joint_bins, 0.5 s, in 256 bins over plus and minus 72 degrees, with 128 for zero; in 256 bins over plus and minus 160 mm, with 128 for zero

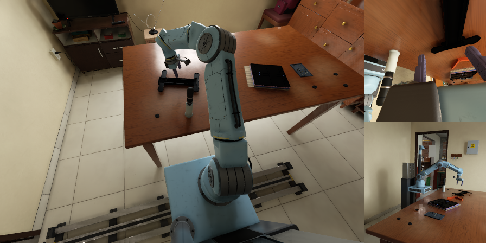R joints 10 52 34 72 -65 91 -62, 661 39 139, -11 -22 -97, 90 -43 0, 72. Torso joints 454. Base. Camera 7 168 668, 52 -13 -84, -24 -97 0

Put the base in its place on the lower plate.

107 153 99 95 103 153 98 255 128 128 128 128
